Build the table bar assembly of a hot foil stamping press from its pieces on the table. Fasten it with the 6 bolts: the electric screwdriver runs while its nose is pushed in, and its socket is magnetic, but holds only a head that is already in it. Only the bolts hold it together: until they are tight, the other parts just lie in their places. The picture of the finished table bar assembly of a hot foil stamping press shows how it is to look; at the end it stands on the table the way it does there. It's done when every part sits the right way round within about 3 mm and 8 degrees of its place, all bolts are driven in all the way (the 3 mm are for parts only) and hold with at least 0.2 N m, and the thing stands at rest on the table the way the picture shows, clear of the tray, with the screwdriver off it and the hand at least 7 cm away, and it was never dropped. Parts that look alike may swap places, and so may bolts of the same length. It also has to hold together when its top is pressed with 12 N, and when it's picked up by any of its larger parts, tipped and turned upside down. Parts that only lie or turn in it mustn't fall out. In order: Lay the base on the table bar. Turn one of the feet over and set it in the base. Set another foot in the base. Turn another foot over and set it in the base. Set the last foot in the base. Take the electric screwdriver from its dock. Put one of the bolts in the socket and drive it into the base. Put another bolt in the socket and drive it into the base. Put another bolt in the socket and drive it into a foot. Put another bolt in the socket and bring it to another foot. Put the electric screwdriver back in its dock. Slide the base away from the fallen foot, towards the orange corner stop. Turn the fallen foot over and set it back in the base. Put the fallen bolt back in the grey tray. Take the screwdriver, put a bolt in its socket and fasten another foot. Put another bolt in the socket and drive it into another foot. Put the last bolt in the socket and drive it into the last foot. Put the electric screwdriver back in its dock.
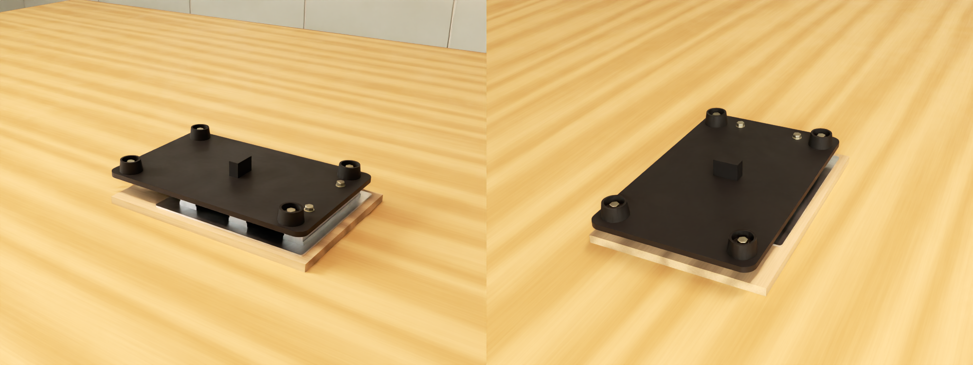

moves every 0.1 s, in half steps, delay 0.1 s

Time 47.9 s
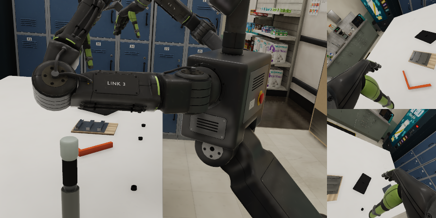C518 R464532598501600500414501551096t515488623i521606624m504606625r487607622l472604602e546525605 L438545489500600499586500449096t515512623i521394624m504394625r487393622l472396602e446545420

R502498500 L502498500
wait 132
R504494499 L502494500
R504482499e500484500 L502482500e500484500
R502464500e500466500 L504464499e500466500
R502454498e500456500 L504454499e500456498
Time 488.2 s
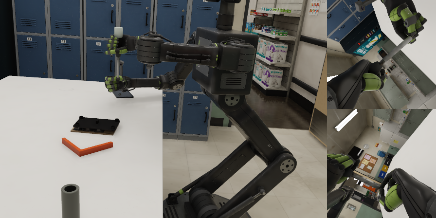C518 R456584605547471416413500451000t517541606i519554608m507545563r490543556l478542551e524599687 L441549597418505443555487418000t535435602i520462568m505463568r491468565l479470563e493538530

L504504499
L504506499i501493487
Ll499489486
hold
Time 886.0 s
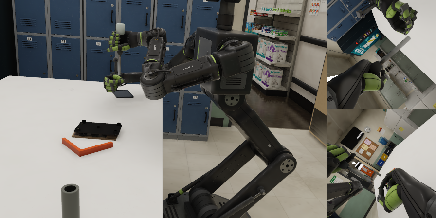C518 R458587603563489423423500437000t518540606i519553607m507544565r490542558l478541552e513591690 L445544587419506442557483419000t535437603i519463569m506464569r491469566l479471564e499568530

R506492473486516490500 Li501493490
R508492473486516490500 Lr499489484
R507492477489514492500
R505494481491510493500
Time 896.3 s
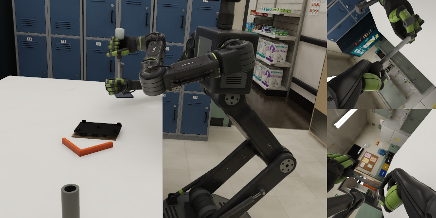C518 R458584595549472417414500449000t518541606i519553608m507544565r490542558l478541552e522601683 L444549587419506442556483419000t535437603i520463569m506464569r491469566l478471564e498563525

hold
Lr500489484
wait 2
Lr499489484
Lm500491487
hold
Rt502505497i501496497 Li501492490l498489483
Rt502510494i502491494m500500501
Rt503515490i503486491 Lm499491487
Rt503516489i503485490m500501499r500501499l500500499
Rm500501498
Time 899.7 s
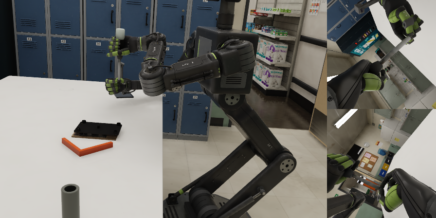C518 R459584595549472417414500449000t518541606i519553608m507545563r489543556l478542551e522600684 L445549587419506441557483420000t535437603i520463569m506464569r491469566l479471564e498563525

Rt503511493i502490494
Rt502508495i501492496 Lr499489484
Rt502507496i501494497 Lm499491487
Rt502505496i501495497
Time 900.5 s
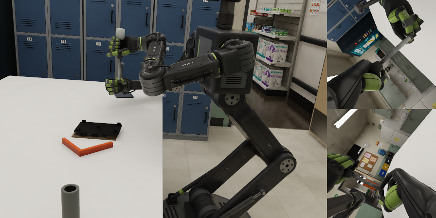C518 R458584595549472417414500449000t519541606i519553608m507545563r489543556l478542551e522600684 L445549587419506442557483420000t535437603i520463569m505464569r491469566l479471564e498563525

R502514498i500498499m500499502r500499502l501499502
R502512498m500499502 Lr498489484
R504510497m500499502r500500502 Lm500491486
R504508497t499501500m500500502l500500501
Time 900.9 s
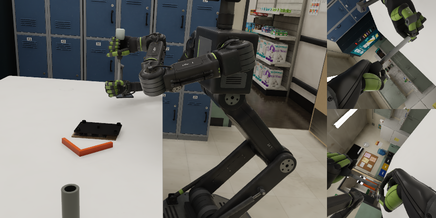C518 R458587595548472417414500449000t518542605i519553608m507544565r490542558l479541553e523601682 L444549587419505442557483420000t535437603i520463569m505464569r491469566l479471564e498563525

R504504499r500499501
R502496500l500499501
R502494498m500500501 Lr499489484
Rr500500501l501500501
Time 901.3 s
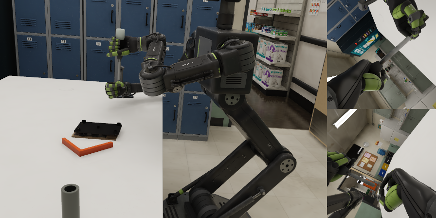C518 R458588595548472417414500449000t518542606i519553607m507544567r490541559l478541554e523602682 L444549587419505442557483420000t535437603i520463569m505464569r491469566l478471564e498563525

hold
Lm501491487
hold
R502500500
R502504502
R502504502m500500501 Lr500489484l500488483
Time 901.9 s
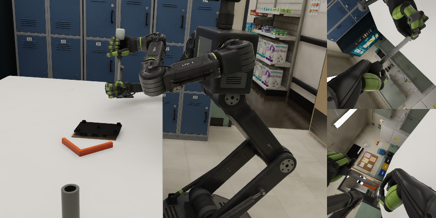C518 R458588595549472417414500449000t518542606i519553607m507544567r490542560l479540555e523602682 L444549587419505442557483420000t535437603i520463569m506464569r491469566l479471564e498563525

hold
R504500499
Lm500491487
hold
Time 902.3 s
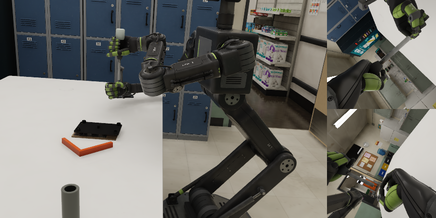C518 R458589595548472417414500449000t518542606i519553607m507544568r490542560l479540555e523602682 L444549587419505442557483420000t535437603i520463569m506464569r491469566l479471564e498563525

Li500492490r499489484
hold
Lm499491486l499489483
hold
Li501493490
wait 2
Ll499489483
hold
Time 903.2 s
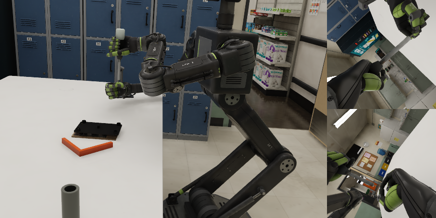C518 R459589595549472417414500449000t518542606i519553607m507544568r490542560l479540555e523602682 L444549587419505442557483420000t535437603i520463569m505464569r491469566l479471564e498563525

Lr498489484
Rt500502499i500498499 Li502493489m500491487
R501490506507500503500t501508496i501493496 L504498487
R500480516516502510500t502514491i503487492m500500499r500500499 L508500473
R500472528525502517500t502516489i503486490m500500498r500501498l500500498 L508504456502498500500r499489484
R501466536531500520500t503519486i504482487m500500497r500501497 L508508442502496500500
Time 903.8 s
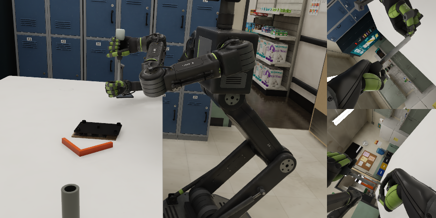C518 R458588597549478416413500450000t518542606i519552607m507544568r490542560l479540555e523600685 L445550584419505442557483420000t535437603i520463569m505464569r491469566l479471564e498564522

R500460544538500523500t503517488i504484489m500500497l500501498 L508512430
R499460551542500526500t503520485i504482486 L509514420500496498500
R498464555544500526500t503517488i504485489m499500500 L510516416500494498500m501491486
R498468559546500526500t502508494i502493495m500498503r500500502l501498503e494404559 L510518414502494500500e538508426
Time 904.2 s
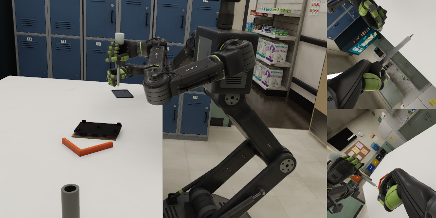C518 R458581607549510414413500450000t517542606i519551607m507544564r490542558l478541552e520585699 L446553569420505440559483421000t535437603i520463569m505464569r491469566l479471564e503567509

R499472561544500528500t500498499i500502500m500499508r500498507l501497504 L510524414502494500500i501493490
R500478559544500528500t500497500i500503501m500500506r500499504l500499506 L512526411l499488484
R502484556544500528500t500496501i499505501r500500502l500500504 L512532413500496500500r499489484
R502484556544500528500t500497501m500500502r500500502l500500503 L510536418500494500500m500491487
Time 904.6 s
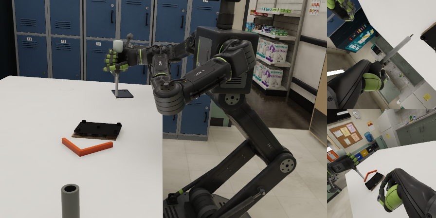C518 R457578620543548424413499450000t518541606i519553607m507543571r490541563l479539557e520565711 L448558550423505437562483423000t535437603i520463569m506464569r491469566l479471564e513570492

R504488558544502526500m500500502 L511540420502494498500
R504494558544504526500t500499500m500500502r500500502 L509540420502494498500e566500440
R504496554544510524500m500501502r500500502 L508538428
R501494550544516522500t500499500i500501500 L507534436500496500500
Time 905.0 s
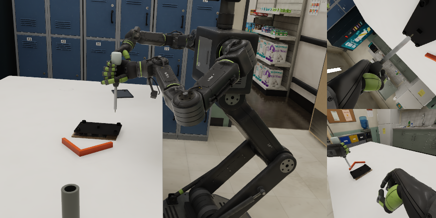C518 R457577636527581448412499453000t517538607i518557608m506543573r490541565l479539559e527541718 L449569530425505434565483426000t535437603i520463569m506464569r491469566l479471564e531571475

R503492550543520520500r500499501 L509532452
R506494554541524520500t500499500 L512532470502498500500
R503496566535528515500t500499500e543400490 L510530484i500493489m499491487
R499496581523534509500t500499500 L505524493
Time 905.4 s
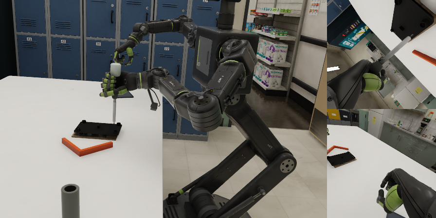C518 R457577647509595472406499465000t517537606i518558608m507544574r490540566l479539559e533522718 L451576522426505432566483427000t535437603i520463569m506464569r491469566l479471564e538572471

R499496591513540504500t500499500 L502514498r500489484
R499498593504542501500t500499500i500501500
R499504591502542502500
R499516591502540500500 Lr499489484
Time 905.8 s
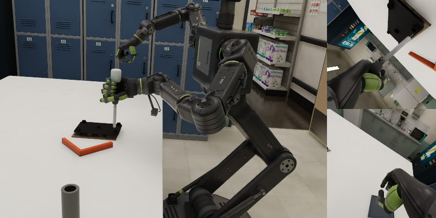C518 R456577667499598482400497493000t517536606i519558608m507544574r490540566l479539559e544507714 L451579521427505432566483427000t535437603i519463569m505464569r491469566l479471564e540573471

R498534587500540500500 Li501493489l498489483
R497550579500542502500 Lm500491487
R499564565502542502500
R501576548502542500500
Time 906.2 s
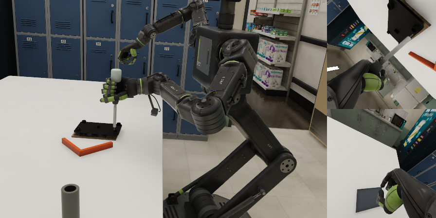C518 R455584686493598483403497525000t517536606i519559608m507544574r490540566l479539559e547505714 L451579521427505432566483427000t535437603i520463569m505464569r491469566l478471564e540573471

R499582538502542500500
R497584537502540502500 Ll499488483
R498576531502536502500
R499564524502532502500
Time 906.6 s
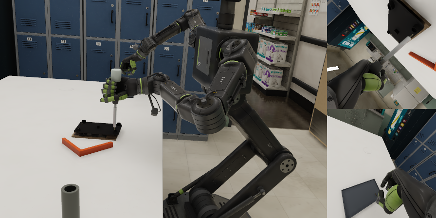C518 R455604698487598487417496556000t517536606i519559608m507544574r490540566l479539559e541521719 L451579521427505432566483427000t535437603i520463569m505464569r491469566l478471564e540573471

R501548518502524502500 Li502493489
R500532514500518500500
R501518508500512500500 Ll499488483
hold
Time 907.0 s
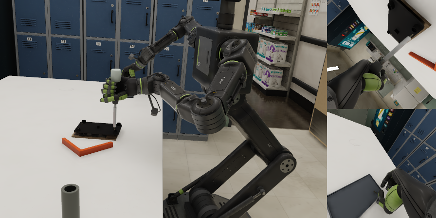C518 R454614702485598490427496568000t517536606i519559608m507544574r490540566l479539559e538527719 L451579521427505432566483427000t535437603i520463569m505464569r491469566l478471564e540573471

Lm501491487
hold
hold
Li501493490m500491487
hold
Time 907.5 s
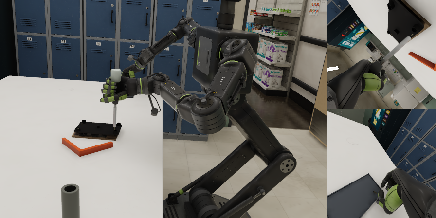C518 R454615702485598490429496570000t517536606i519559608m507544574r490540566l479539559e537528719 L451579521427505432566483427000t535437603i520463569m506464569r491469566l479471564e540573471

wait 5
Li500493490m499491487
hold
Lr498489484
hold
hold
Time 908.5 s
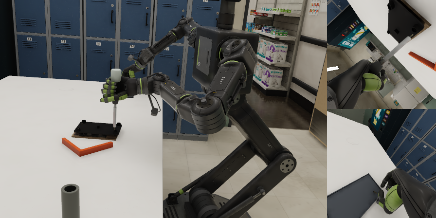C518 R454615702485598490429496570000t517536606i519559608m507544574r490540566l479539559e537528719 L451579521427505432566483427000t535437603i519463569m505464569r490469566l478471564e540573471

Lr499489484
Li501493489m500491487
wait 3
L504498499
L504502501
L505506503
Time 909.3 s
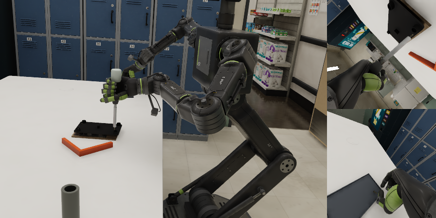C518 R454615702485598490429496570000t517536606i519559608m507544574r490540566l479539559e537528719 L452579521427505432566483427000t535437603i520463569m505464569r491469566l478471564e540573471

L505506505
L507506505i502493489
L505504503r500489484
L504502501
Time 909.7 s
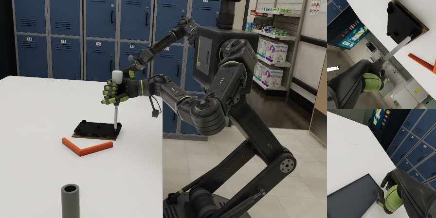C518 R454615702485598490429496570000t517536606i519559608m507544574r490540566l479539559e537528719 L452581523427505432566483427000t535437603i520463569m505464569r491469566l479471564e540575472

L502502500m501491487
L502502500
Lm500491487l499488483
hold
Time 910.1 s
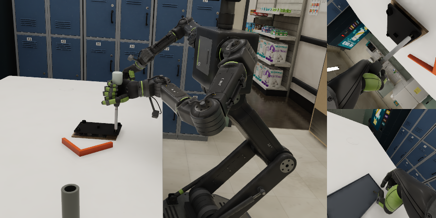C518 R454615702485598490429496570000t517536606i519559608m507544574r490540566l479539559e537528719 L452582523427505432566483427000t535437603i520463569m506464569r491469566l479471564e540575472

hold
Li501493490
Lr499489485
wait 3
Li500493489
L500498498
L499498496
L499498494r498489485
L501498494
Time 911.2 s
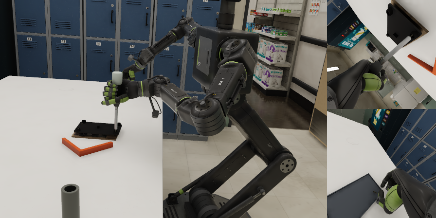C518 R455615702485598490429496570000t517536606i519559608m507544574r490540566l479539559e537528719 L452582523427505432566483427000t535437603i520463569m506464569r491469566l479471564e540575472

L503498495
L506498499
L506498501
L504498501i501493489
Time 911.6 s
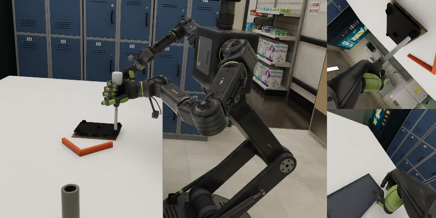C518 R454615702485598490429496570000t517536606i519559608m507544574r490540566l479539559e537528719 L452582522427505432566483427000t535437603i520463569m506464569r491469566l479471564e541575472

L500498502r499489485
L498498502
L498498500
L497498496
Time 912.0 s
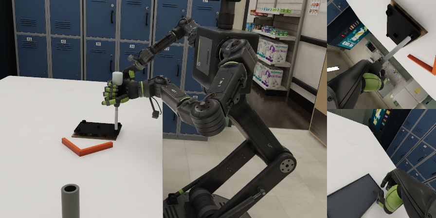C518 R454615702485598490429496570000t517536606i519559608m507544574r490540566l479539559e537528719 L452582523427505432566483427000t535437603i520463569m506464569r491469566l479471564e540576472

L499498494
L503498492i502493490
L505500493r500489485
L508500497
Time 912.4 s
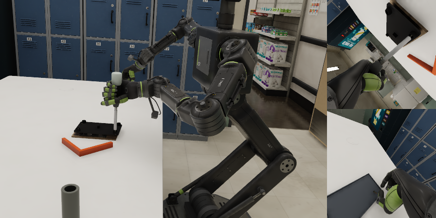C518 R454615702485598490429496570000t517536606i519559608m507544574r490540566l479539559e537528719 L452583522427505432566483427000t535437603i520463569m506464569r491469566l479471564e540575472

L508500501
L504498501
L498498502l499489483
hold
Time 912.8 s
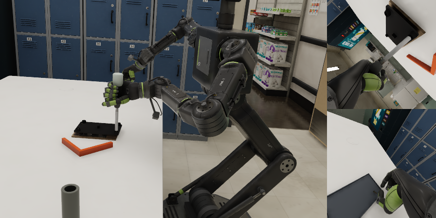C518 R454615702485598490429496570000t517536606i519559608m507544574r490540566l479539559e537528719 L453583522427505432566483427000t535437603i520463569m506464569r491469566l479471564e541576472

L500500498i501493490r499489485
Lm499491487
hold
hold
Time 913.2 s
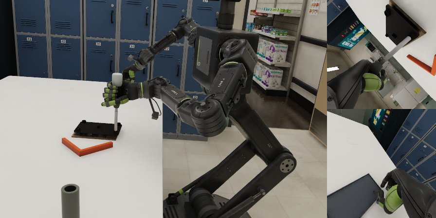C518 R454615702485598490429496570000t517536606i519559608m507544574r490540566l479539559e537528719 L452583522427505432566483427000t535437603i520463569m505464569r491469566l479471564e541576472

hold
Lm500491487e544588540
Li500493489
hold
Lr498489485
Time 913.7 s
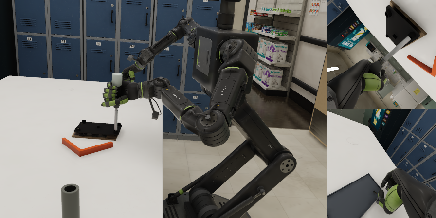C518 R455615702485598490429496570000t517536606i519559608m507544574r490540566l479539559e537528719 L452583523427506432566483427000t535437603i520463569m505464569r491469566l479471564e546587477

hold
hold
hold
Lr499489485
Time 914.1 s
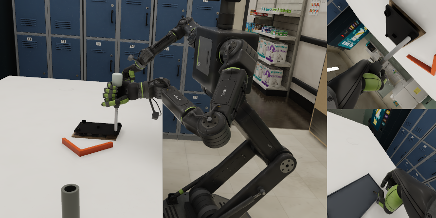C518 R454615702485598490429496570000t517536606i519559608m507544574r490540566l479539559e537528719 L452584522427505432566483427000t535437603i520463569m505464569r491469566l478471564e546587477

Li501493490
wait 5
Li502493490r500489485
hold
L498496498
L497496496
L497496494m500491487
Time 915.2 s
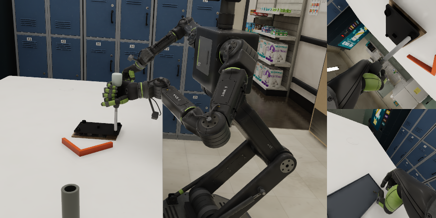C518 R455615702485598490429496570000t517536606i519559608m507544574r490540566l479539559e537528719 L452583522427505432566483427000t535437603i520463569m505464569r491469566l479471564e546587477

Lr499489485
L499498496i501493490
hold
hold
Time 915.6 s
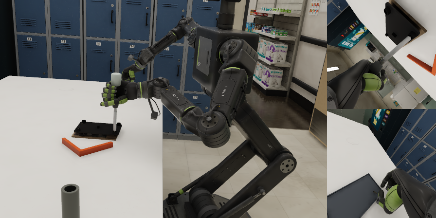C518 R455615702485598490429496570000t517536606i519559608m507544574r490540566l479539559e537528719 L451583522427505432566483427000t535437603i520463569m505464569r491469566l479471564e546587477

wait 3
L502500500
L500502498
Li500493490
L503500495
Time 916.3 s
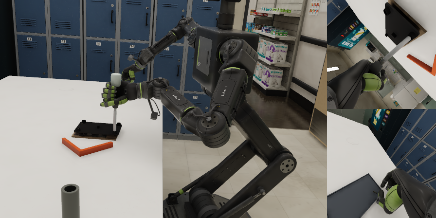C518 R455615702485598490429496570000t517536606i519559608m507544574r490540566l479539559e537528719 L451583522427505432566483427000t535437603i520463569m505464569r491469566l479471564e546587477

hold
L504502497
L504502499
L504500501r498489485
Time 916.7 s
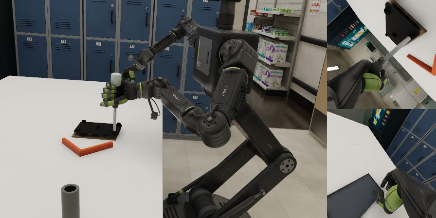C518 R455615702485598490429496570000t517536606i519559608m507544574r490540566l479539559e537528719 L451583522427506432566484427000t535436603i520463569m505464569r491469566l479471564e546587477

L503500504m501491487
L500500502i501493490
L496496499
L497496496r499489485
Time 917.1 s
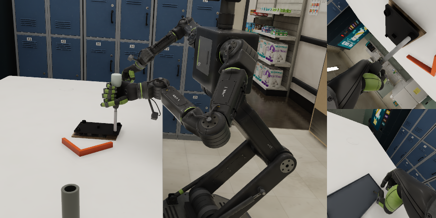C518 R455615702485598490429496570000t517536606i519559608m507544574r490540566l479539559e537528719 L452584522427506432566483427000t535436603i520463569m506464569r490469566l479471564e546587478

L499496494
L501498494
L503500493m500491488
L503500495i502493490
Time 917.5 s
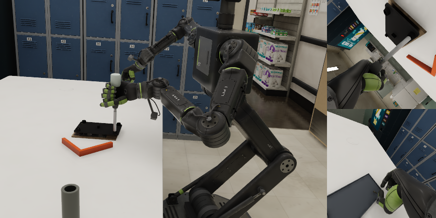C518 R455615702485598490429496570000t517536606i519559608m507544574r490540566l479539559e537528719 L451584522427506432566483427000t535436603i520463569m506464569r491469566l479471564e546587477

L502500498
L500500500
hold
hold
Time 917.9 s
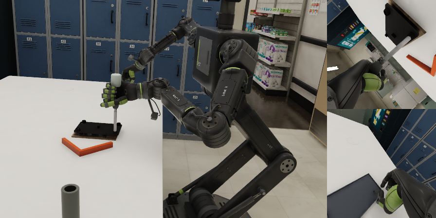C518 R455615702485598490429496570000t517536606i519559608m507544574r490540566l479539559e537528719 L451584522427506432566483427000t535437603i520463569m506464569r491469566l479471564e546587477

L502500498m499491487r499489485
Li501493490
hold
Le530556538
hold
Lr500489485
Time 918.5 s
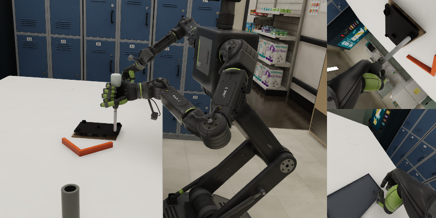C518 R454615702485598490429496570000t517536606i519559608m507544574r490540566l479539559e537528719 L451584522427506432566483427000t535437603i520463569m505464569r491469566l479471564e549592481

hold
hold
Lm500491487
hold
Li500493490
hold
Lr499489485l500488483
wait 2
Lm501491487
Li501493489
hold
Ll499489483
L500502498
L500504498498500502500
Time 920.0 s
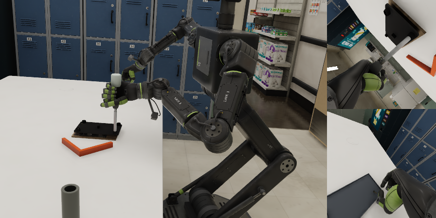C518 R455615702485598490429496570000t517536606i519559608m507544574r490540566l479539559e537528719 L451584522427506432566484427000t535436603i520463569m506464569r491469566l479471564e550594482

L502504500m500491487
L502504498496500503500
L500506498i502493490
hold
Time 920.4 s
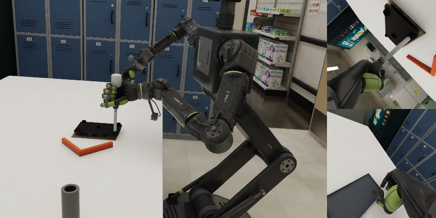C518 R455615702485598490429496570000t517536606i519559608m507544574r490540566l479539559e537528719 L452584522427505432566484427000t535436603i520463568m506464569r491469566l479471564e550594483

Ll499489483
L499506496
Lm499491488r498489485
Li501493490
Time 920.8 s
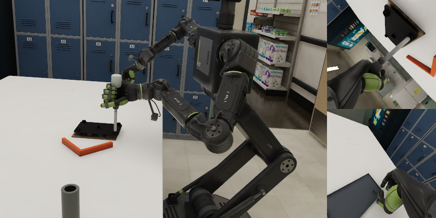C518 R455615702485598490429496570000t517536606i519559608m507544574r490540566l479539559e537528719 L452585522427505432566484427000t535437603i520463568m506464569r491469566l479471564e550594483

hold
hold
L499506496
hold
